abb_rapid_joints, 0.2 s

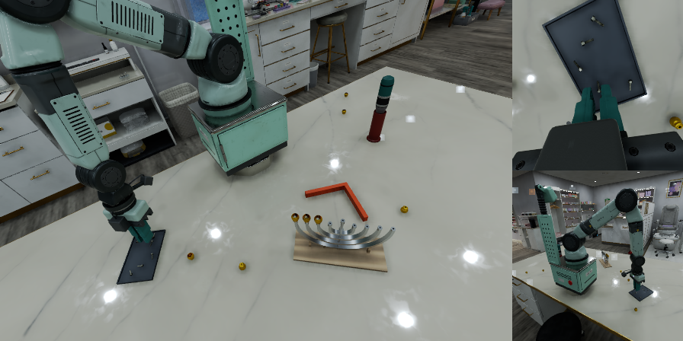R joints 75 50 5 122 -14 3 -17, 144 -412 808, 8 -7 -99, -66 -75 0, 11. Camera 637 -253 1330, -67 29 -68, 51 84 -15
MoveAbsJ [75.1,50.4,4.8,121.7,-13.7,2.9,-17.2], vmax, fine, tool0;
g_MoveTo 11.3;

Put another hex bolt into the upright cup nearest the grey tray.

MoveAbsJ [78.7,50.7,6.5,125.5,-15.0,-6.3,-18.6], vmax, fine, tool0;
